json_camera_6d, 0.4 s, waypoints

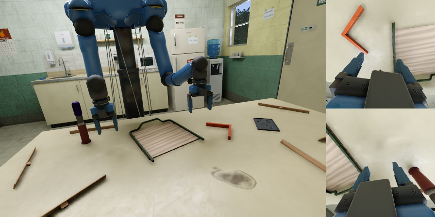R -263 101 739, 11 94 33, -97 18 -19, 68. L 192 0 802, 9 94 32, -98 14 -16, 94. Base. Camera 412, -8 -94 -33
{"right": {"position": [-0.263, 0.101, 0.739], "rotation": [0.236, 0.297, -0.925, -0.965, 0.182, -0.188], "gripper": 0.068}, "left": {"position": [0.192, 0.000, 0.802], "rotation": [0.192, 0.303, -0.933, -0.978, 0.142, -0.155], "gripper": 0.094}, "base": [0.000, 0.000, 0.000]}

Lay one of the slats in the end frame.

{"right": {"position": [-0.336, 0.134, 0.657], "rotation": [0.319, 0.209, -0.925, -0.933, 0.240, -0.267], "gripper": 0.048}, "left": {"position": [0.191, 0.001, 0.802], "rotation": [0.192, 0.304, -0.933, -0.978, 0.142, -0.155], "gripper": 0.094}, "base": [0.000, 0.000, 0.000]}
